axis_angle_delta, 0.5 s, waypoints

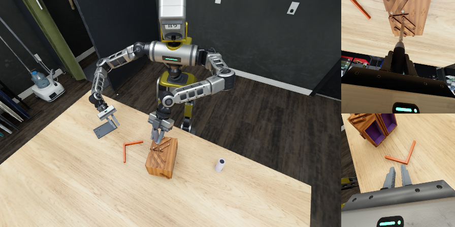R 485 -277 141, 37 64 -67, 83 -55 -7, 17. L 603 47 302, 52 -17 -84, 30 95 0, 29. Base. Camera 969 240 1000, -60 -18 -78, -25 97 -3

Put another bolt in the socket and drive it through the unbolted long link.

right position: -1.3 -11.1 -3.1; rotation: -0.81 0.57 -0.13 27.4
left position: -0.1 -0.1 -0.4; gripper: 2.0
base: 0.0 0.0 0.0
